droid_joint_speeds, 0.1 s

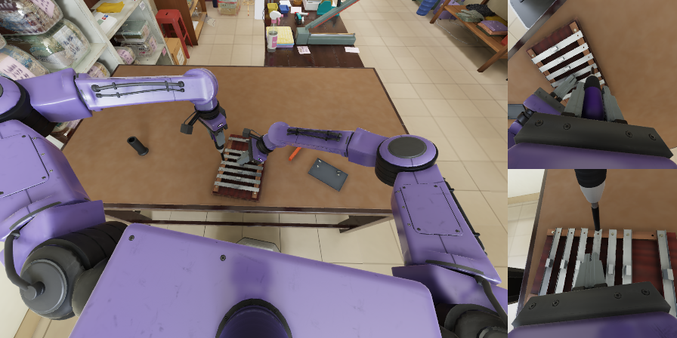R joints 87 8 63 74 -27 -42 119, 473 135 62, -18 67 -72, 97 26 0, 1. L joints 118 52 59 112 -51 -89 44, 472 213 190, 1 -1 -100, 58 81 0, 31. Torso joints 740. Base. Camera 114 12 677, 47 9 -88, 19 -98 0

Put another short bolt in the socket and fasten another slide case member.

[-0.04, -0.01, 0.00, -0.04, 0.01, 0.00, -0.04, 0.94, -0.05, -0.03, -0.03, 0.00, -0.08, 0.09, 0.00, 0.78, 0.000, 0.000, 0.000, 0.00]
